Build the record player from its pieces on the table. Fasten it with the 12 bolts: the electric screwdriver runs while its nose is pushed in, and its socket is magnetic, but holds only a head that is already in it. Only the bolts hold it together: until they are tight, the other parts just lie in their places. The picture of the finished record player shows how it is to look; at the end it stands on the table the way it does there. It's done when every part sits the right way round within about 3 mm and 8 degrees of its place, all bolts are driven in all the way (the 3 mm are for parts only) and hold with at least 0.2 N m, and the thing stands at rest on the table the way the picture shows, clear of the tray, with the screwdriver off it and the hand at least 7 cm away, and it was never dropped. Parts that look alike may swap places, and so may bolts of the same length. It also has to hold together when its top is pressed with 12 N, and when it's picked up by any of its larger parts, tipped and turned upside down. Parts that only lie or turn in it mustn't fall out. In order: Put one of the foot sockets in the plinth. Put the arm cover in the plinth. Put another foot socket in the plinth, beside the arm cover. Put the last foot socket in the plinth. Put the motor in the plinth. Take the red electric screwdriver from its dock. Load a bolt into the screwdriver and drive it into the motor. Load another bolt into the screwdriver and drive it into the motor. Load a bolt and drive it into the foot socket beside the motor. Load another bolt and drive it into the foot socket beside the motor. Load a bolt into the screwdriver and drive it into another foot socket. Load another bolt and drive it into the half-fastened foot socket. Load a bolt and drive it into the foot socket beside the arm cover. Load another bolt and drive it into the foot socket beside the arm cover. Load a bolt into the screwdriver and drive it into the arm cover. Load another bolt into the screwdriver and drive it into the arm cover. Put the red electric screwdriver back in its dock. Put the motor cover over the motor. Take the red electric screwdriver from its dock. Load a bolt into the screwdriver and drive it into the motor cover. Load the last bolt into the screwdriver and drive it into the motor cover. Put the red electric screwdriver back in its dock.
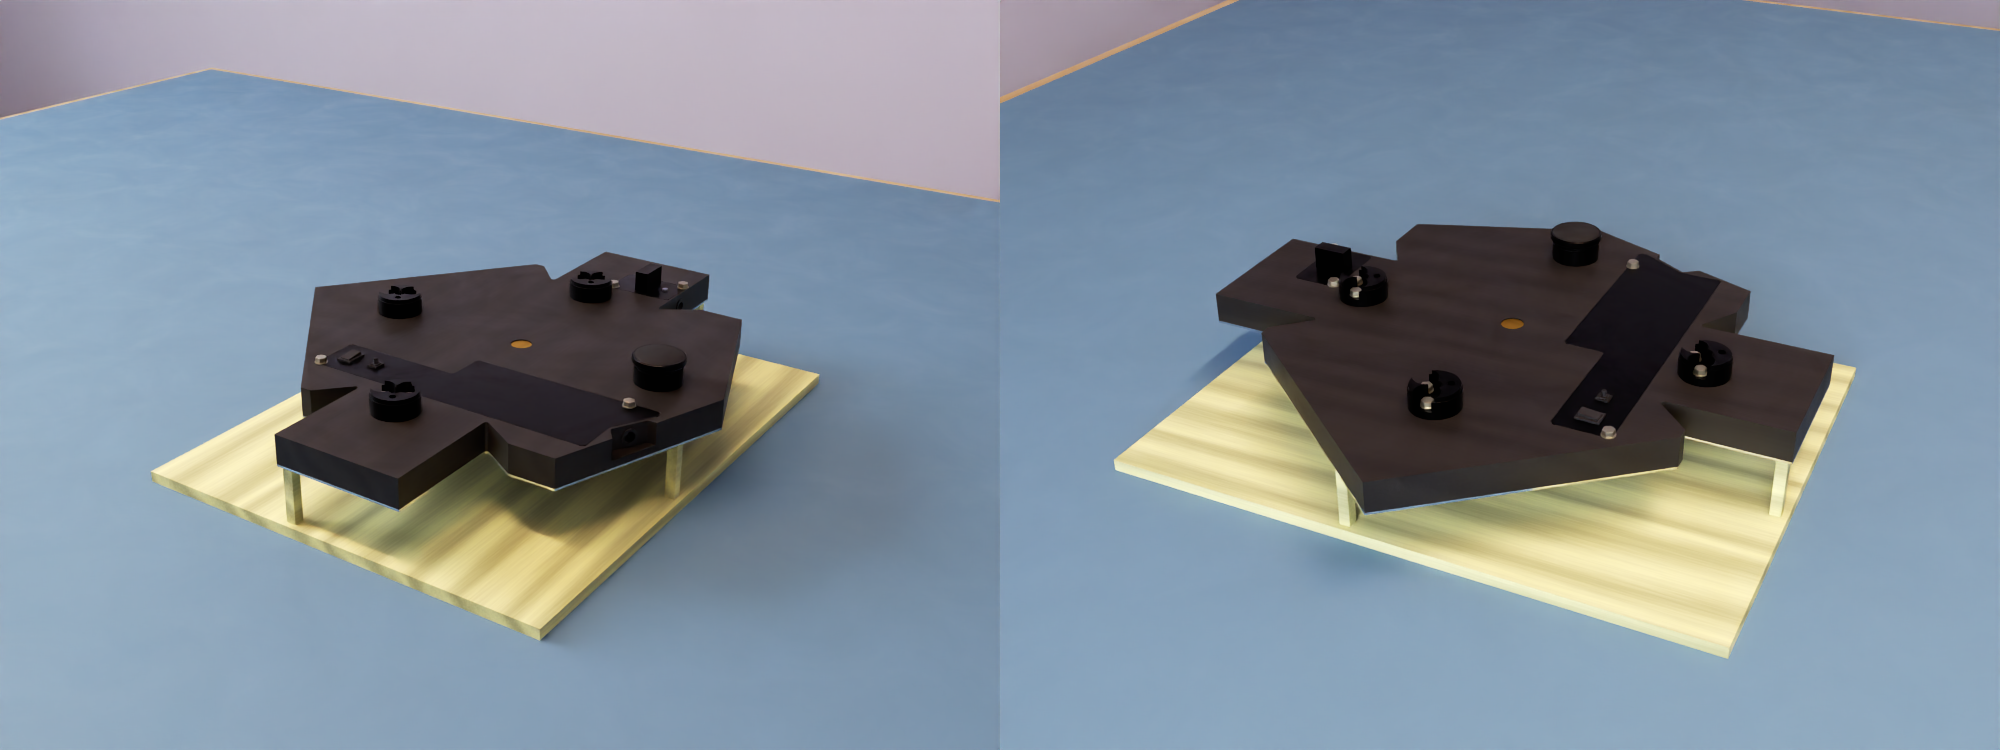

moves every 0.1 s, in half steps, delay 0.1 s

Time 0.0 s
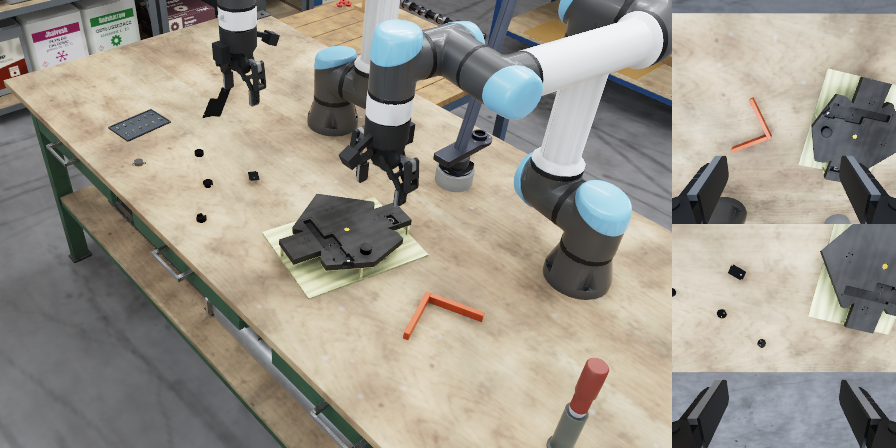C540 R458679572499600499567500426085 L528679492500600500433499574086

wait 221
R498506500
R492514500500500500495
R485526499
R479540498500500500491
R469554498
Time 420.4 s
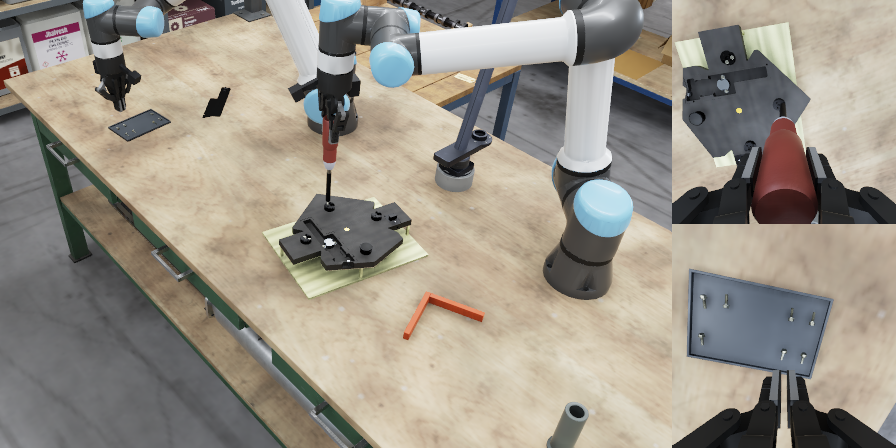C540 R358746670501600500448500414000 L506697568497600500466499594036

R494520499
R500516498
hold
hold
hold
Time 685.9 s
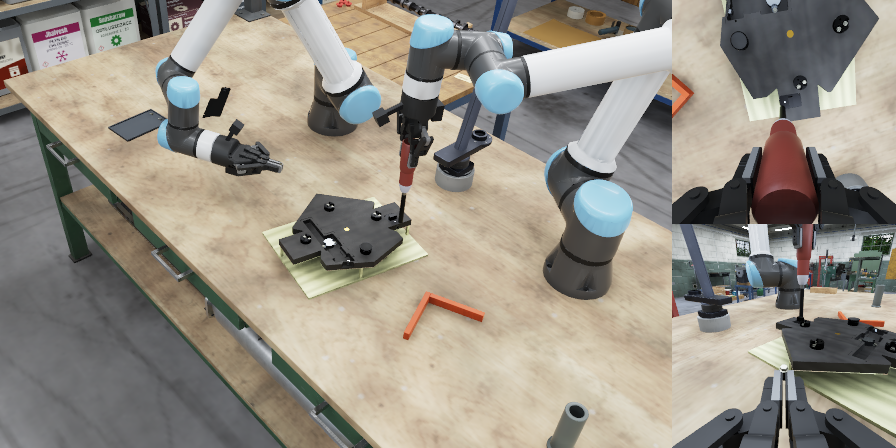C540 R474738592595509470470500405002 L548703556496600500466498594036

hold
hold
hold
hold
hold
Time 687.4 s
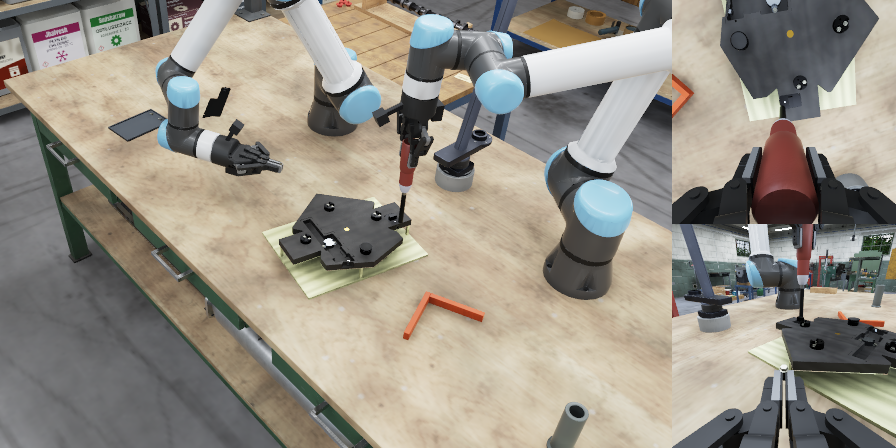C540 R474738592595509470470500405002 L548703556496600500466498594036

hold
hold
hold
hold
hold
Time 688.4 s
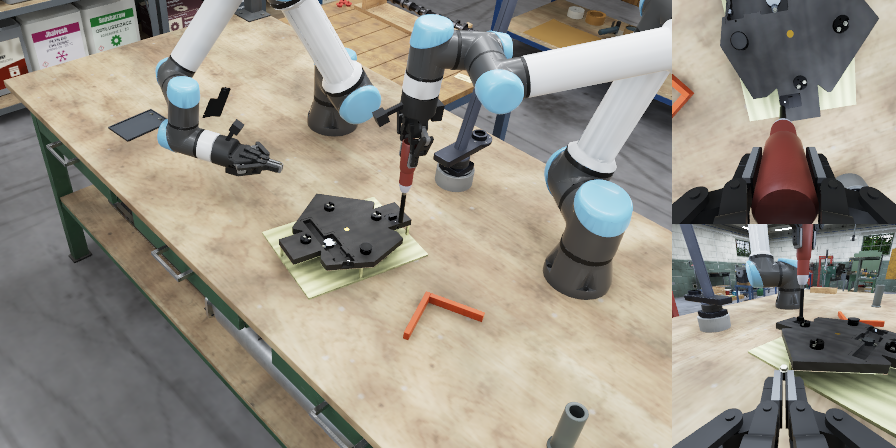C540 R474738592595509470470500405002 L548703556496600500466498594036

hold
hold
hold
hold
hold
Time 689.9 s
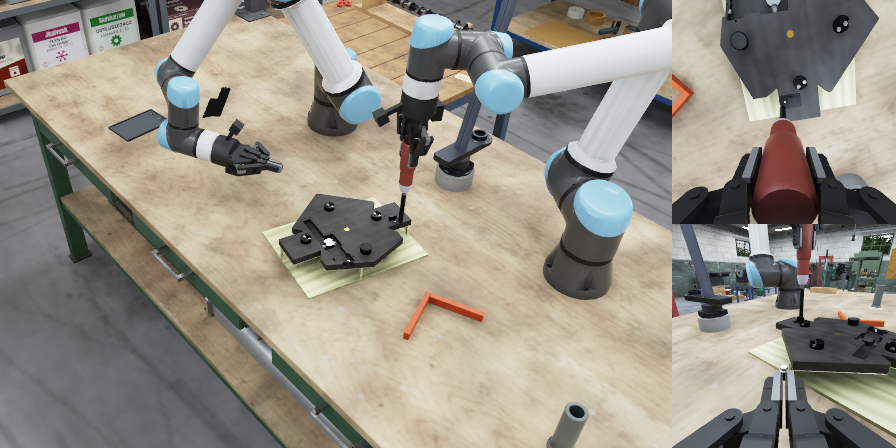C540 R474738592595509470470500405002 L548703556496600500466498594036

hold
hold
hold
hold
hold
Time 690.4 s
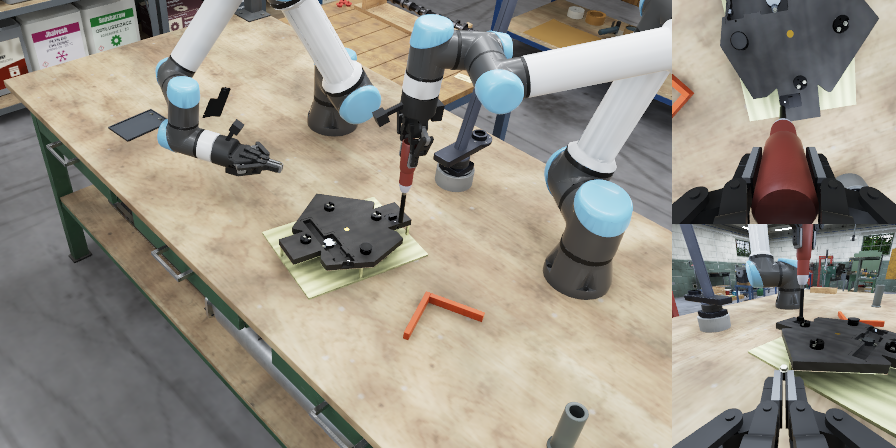C540 R474738592595509470470500405002 L548703556496600500466498594036

hold
hold
hold
hold
hold
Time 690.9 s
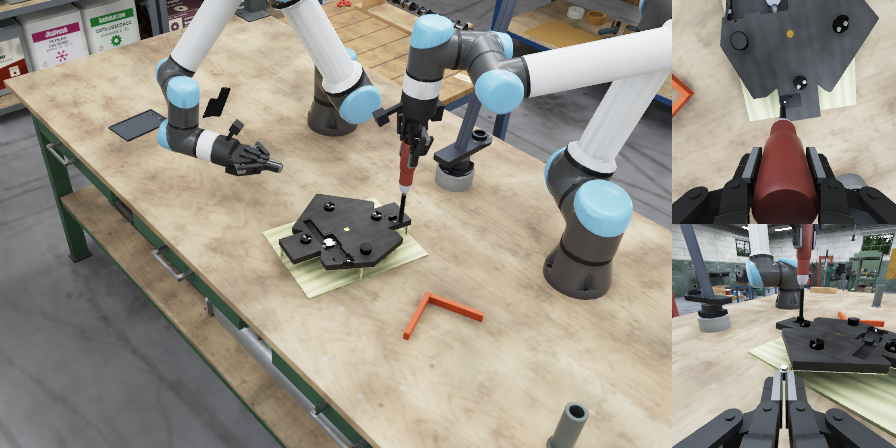C540 R474738592595509470470500405002 L548703556496600500466498594036

hold
hold
hold
hold
hold
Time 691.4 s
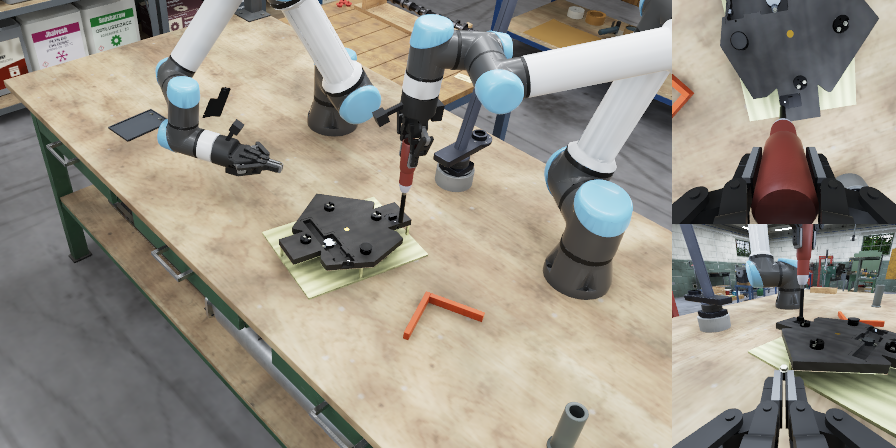C540 R474738592595509470470500405002 L548703556496600500466498594036

hold
hold
hold
L500504500
L500502500
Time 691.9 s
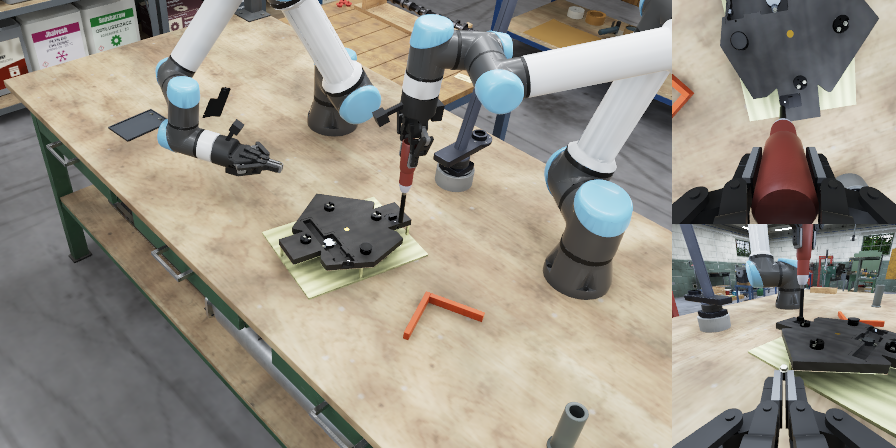C540 R474738592595509470470500405002 L548703556496600500466498594036

L500498500
L500494500
L500490500
L502486500
L500484500
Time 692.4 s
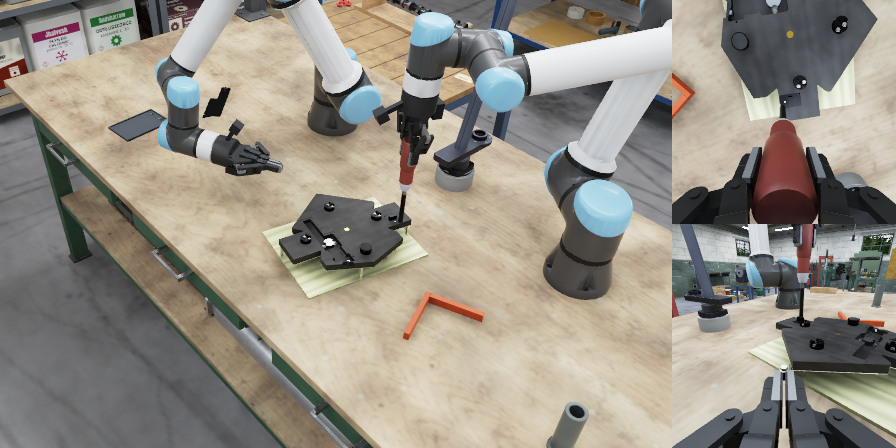C540 R474738592595509470470500405002 L549701556495600500466498594036

L500490500
hold
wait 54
L500494500
L500488500
L498474500
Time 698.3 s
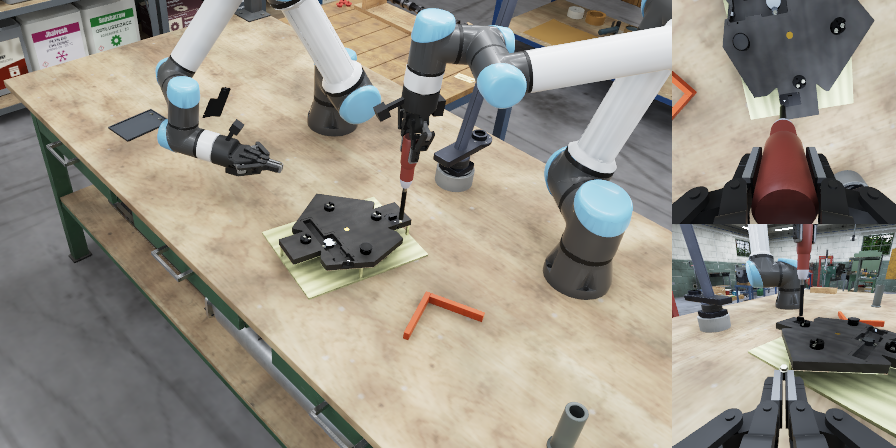C540 R474738592595509470470500405002 L549700556495600500466498594036

L493462504
L480456510
L467456517
L448462525
R500500500500502500500 L431468533
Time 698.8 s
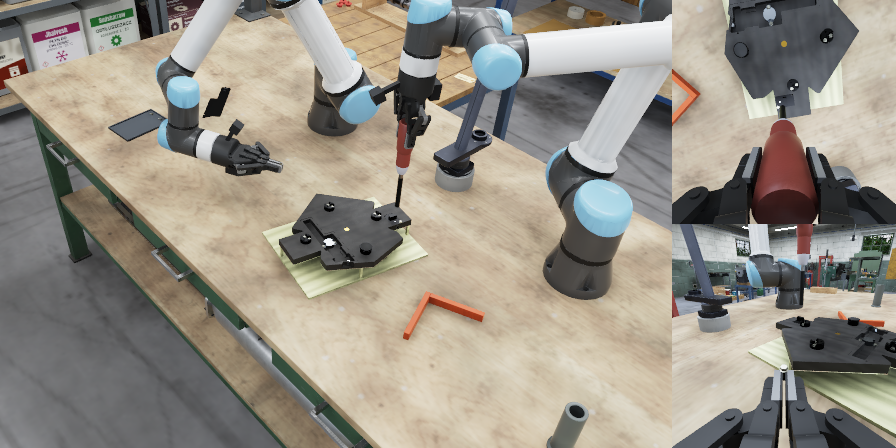C540 R474738592595509470470500405002 L545690558495600500466498594036

L416480540
L409486546
L406492546
L403490545
L401490545
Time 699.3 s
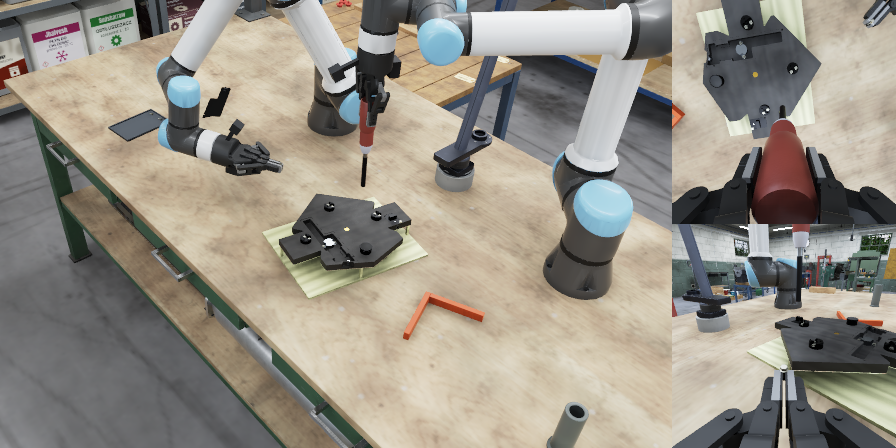C540 R474738592595509469469500405002 L525685568496600500466499594036

L401488543
L401490545
L405490544
L409490546
L409492544
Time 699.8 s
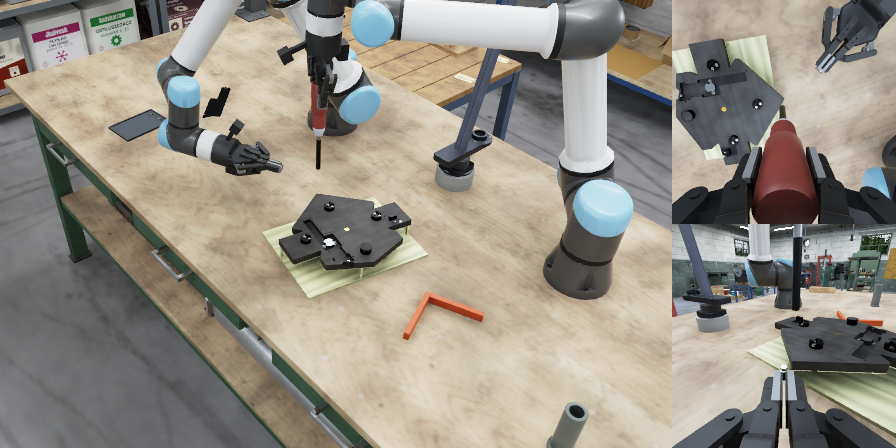C540 R474738592595509469469500405002 L499683580496600500466499594036

L422500537
L437506532
L457510521
L474512512
L486512503
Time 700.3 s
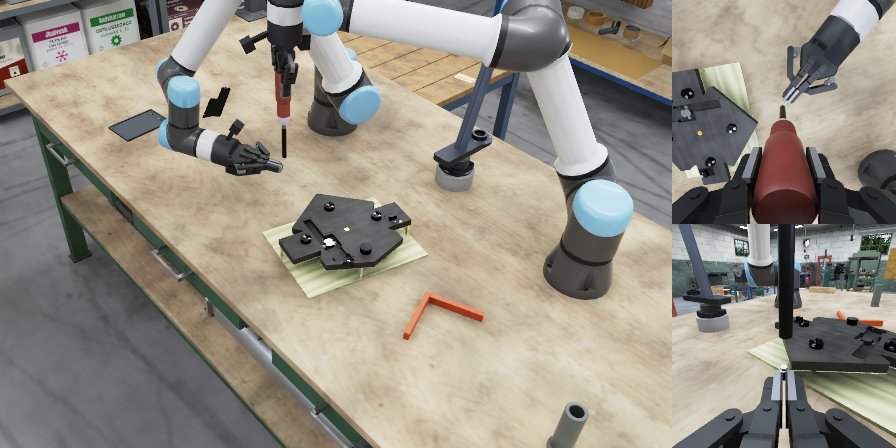C540 R474738592595509469469500405002 L478683591496600500466498594036

L496508501
hold
L500500500
L500498500
hold
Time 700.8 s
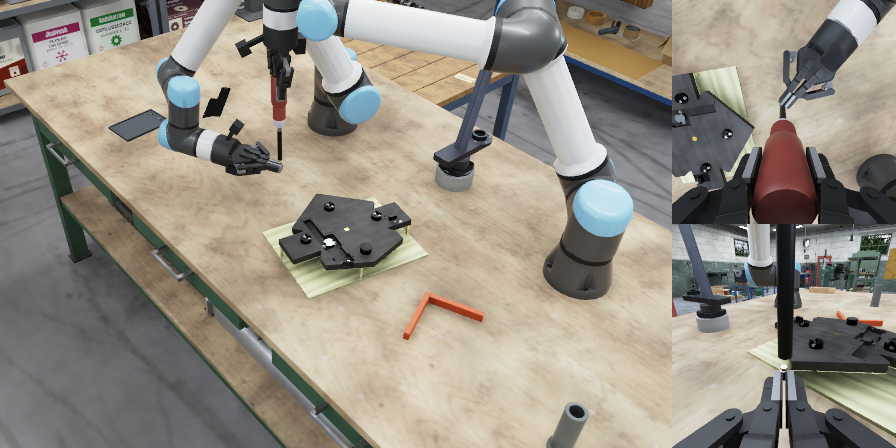C540 R474738592595509469469500405002 L476686591495600500466498594036

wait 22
L502502500
L504506499
L504506499
L502504500
L500504500
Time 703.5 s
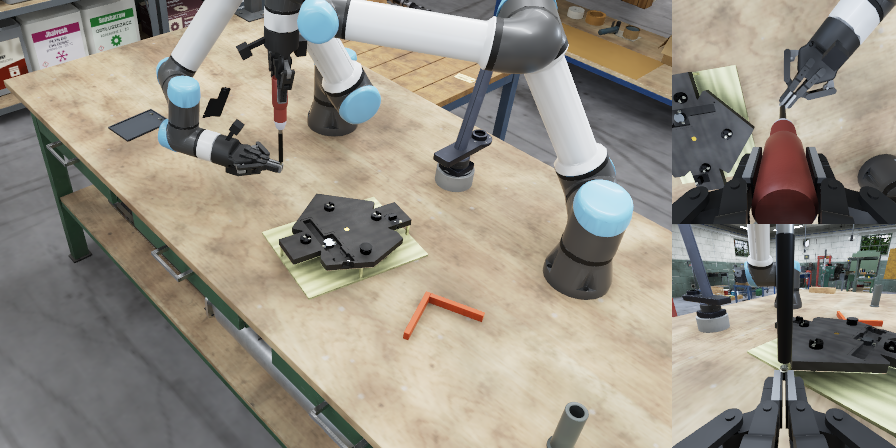C540 R474738592595509469469500405002 L477687591495600500466498594036

L500504500
L502504500
L502504500
L502506500
L502508500
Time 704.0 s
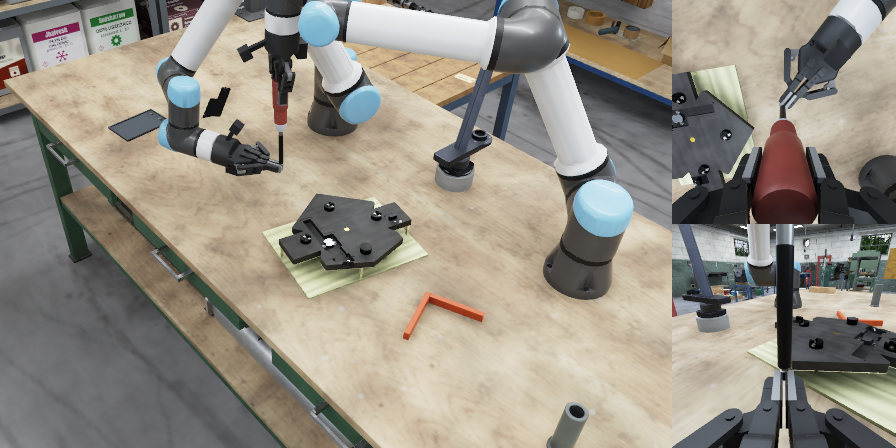C540 R474738592595509469469500405002 L477688591495600501466498594036

L502510500
L500512500
hold
hold
L500502500
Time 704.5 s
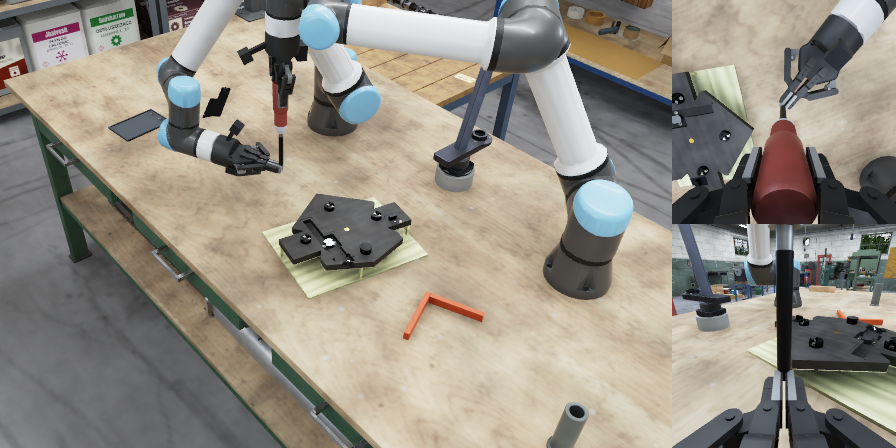C540 R474739592595510469469500405002 L477690591495600501466498594036

L500498500
L502498500
hold
hold
hold
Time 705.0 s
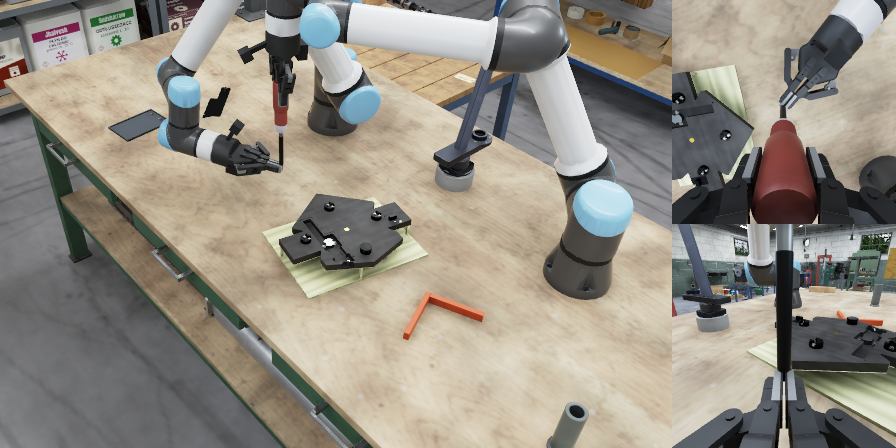C540 R474738592595510469469500405002 L477689591495600501466498594036

hold
hold
hold
hold
L500500500
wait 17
R500500500500500500514
R500500500500500500509
hold
hold
hold
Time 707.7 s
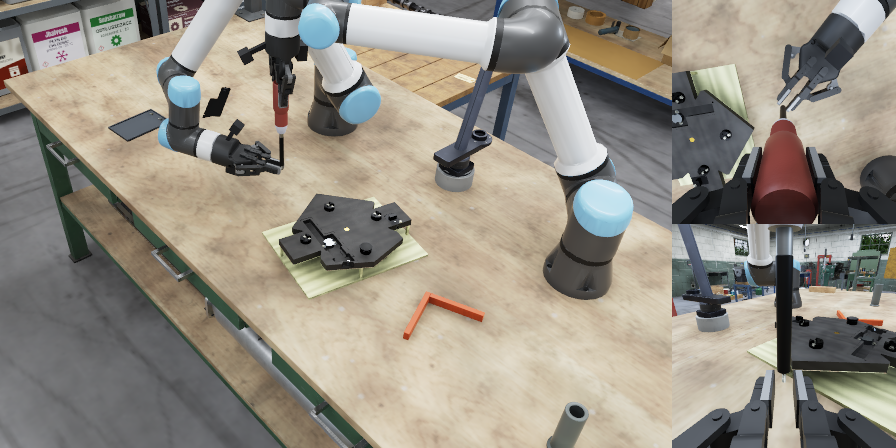C540 R474738592595510469469500405015 L477689591496600500466498594036

hold
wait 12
R496500501 L502496500
R491498504 L504494499
R484498512502500502500 L515492493
R475496519503500504500 L526492486
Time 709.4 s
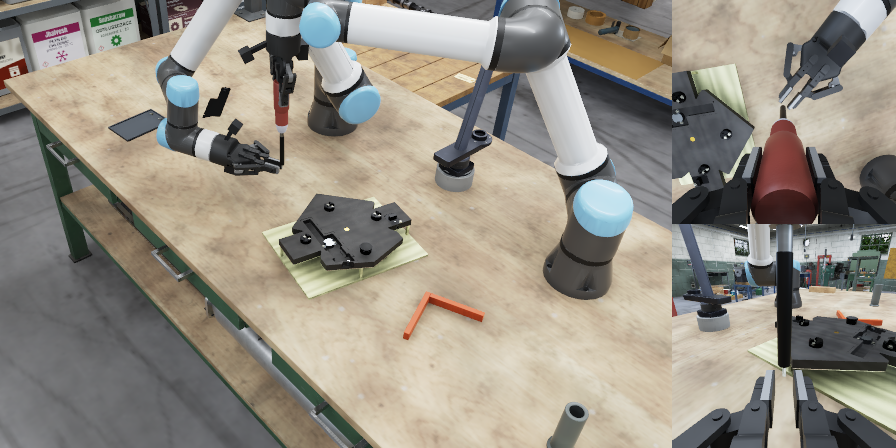C540 R473738593595510469469500405015 L478689591495600500466498594036

R468494533504502509500 L543492479
R463492549507502515505 L558496474
R462490563510504520500 L573498466
R462488573511504524500 L584504462
R462486584514504528500 L589504459
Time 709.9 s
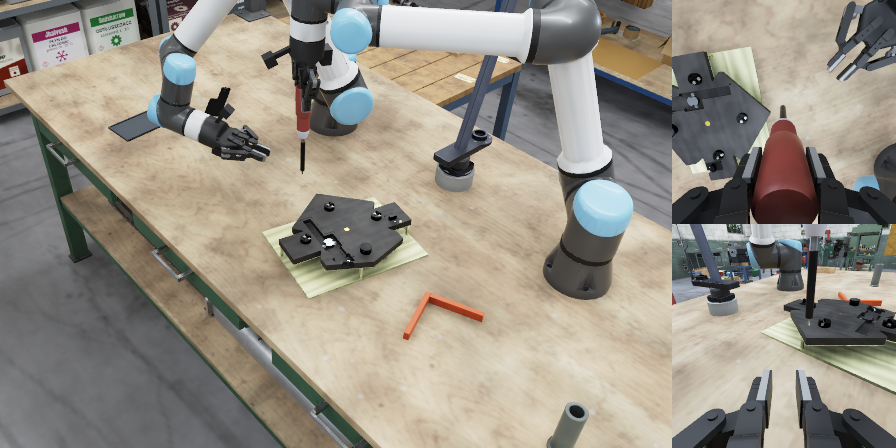C540 R464736606592523467466502406020 L493688583495600501466497594036

R464486589517504531506 L589504455
R462484592517504533500 L591502456
R462484590517504533500 L594502460
R460484590517504533500 L593504458498500498500
R462482590517504533506 L589504457
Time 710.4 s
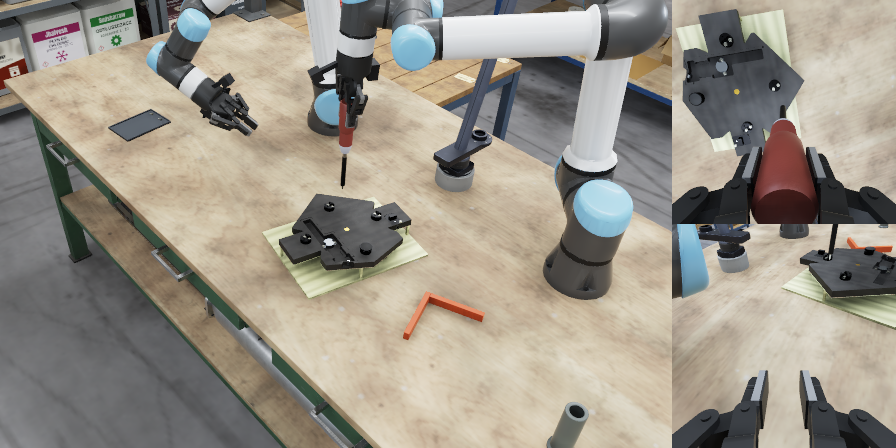C540 R453732630579552468459505409026 L517690572494600501466497594036

R462482592517504533500 L581506458
R462484594519504533500 L572510464
R462484594519504533500 L558516474
R462482594517502533507 L545520480
R464482591517502531500 L528520486
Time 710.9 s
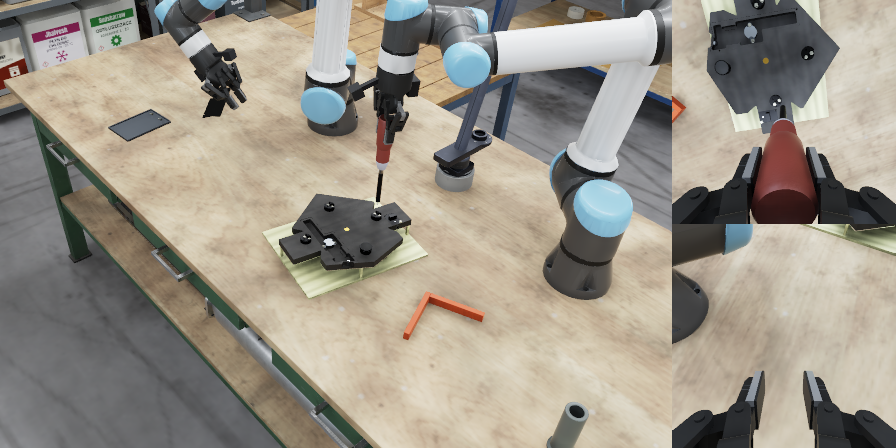C540 R443728655558577474452505412039 L536694563495600500466498594036

R462482592519504531500 L514520491
R462484592519504531500 L505516497
R460484594519504533506 L504512499
R460486592517506533500
R459484595517506531500 L500500500
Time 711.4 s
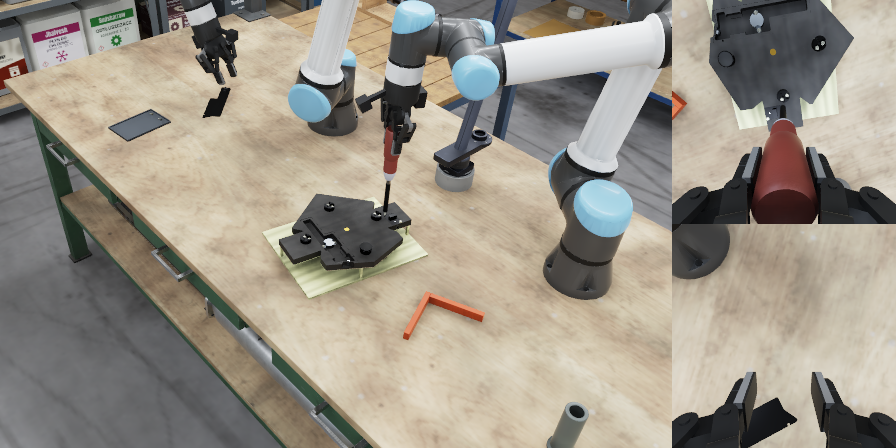C540 R433723680532594485447504416045 L540699561495600500466498594036

R460482594517504531500
R463484587516504529500
R469486574516504525500
R475488558513502522505
R482490543510502516500
